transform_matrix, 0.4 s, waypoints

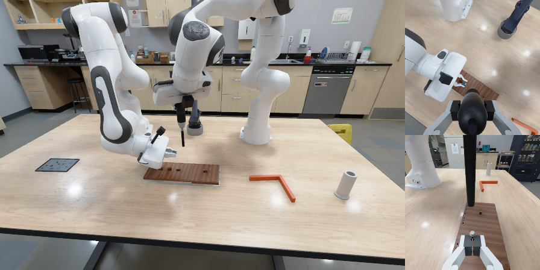R 395 -40 98, -9 97 -25, 100 10 0, 2. L 389 2 307, -44 -28 -85, -54 84 0, 33. Camera 1050 144 532, -88 -8 -46, -9 100 -1
right matrix: -0.028 0.995 -0.091 0.395 0.244 0.095 0.965 -0.040 0.969 0.005 -0.245 0.098; gripper: 0.002
left matrix: -0.713 -0.544 -0.442 0.389 -0.465 0.839 -0.282 0.002 0.524 0.004 -0.851 0.307; gripper: 0.033

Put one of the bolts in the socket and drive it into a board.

right matrix: -0.024 0.996 -0.085 0.389 0.228 0.089 0.970 -0.013 0.973 0.004 -0.229 0.100; gripper: 0.000
left matrix: -0.713 -0.544 -0.442 0.389 -0.465 0.839 -0.283 0.002 0.525 0.004 -0.851 0.308; gripper: 0.001
